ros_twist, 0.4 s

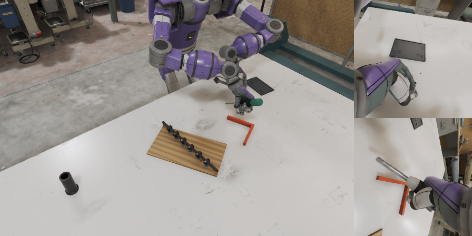R 640 -132 850, 55 -40 -74, 23 92 -33, 0, tips 35 64 103, 20 37 69, 6 36 68, -10 34 62. L 457 57 798, 65 -25 -72, 24 -83 51, 0, tips 18 -41 106, 20 -53 107, 7 -45 63, -10 -44 55. Base. Camera 1149 -800 1596, -61 39 -69, 53 85 1

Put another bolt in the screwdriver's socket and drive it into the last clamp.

right_twist: {linear: {x: -0.030, y: 0.164, z: -0.055}, angular: {x: 0.43, y: 0.38, z: 0.36}}
right_gripper: {position: 0.000}
right_thumb: {thumb_x: 0.000, thumb_y: 0.000, thumb_z: 0.000}
right_index: {index_x: 0.000, index_y: 0.000, index_z: 0.000}
right_middle: {middle_x: 0.000, middle_y: 0.000, middle_z: 0.000}
right_ring: {ring_x: 0.000, ring_y: 0.000, ring_z: 0.000}
left_twist: {linear: {x: -0.023, y: -0.107, z: 0.005}, angular: {x: 0.09, y: -0.28, z: -0.44}}
left_gripper: {position: 0.000}
left_thumb: {thumb_x: 0.000, thumb_y: 0.000, thumb_z: 0.000}
left_index: {index_x: 0.000, index_y: 0.000, index_z: 0.000}
left_middle: {middle_x: 0.000, middle_y: 0.000, middle_z: 0.000}
left_ring: {ring_x: 0.000, ring_y: 0.000, ring_z: 0.000}
cmd_vel: {linear: {x: 0.000, y: 0.000}, angular: {z: 0.000}}
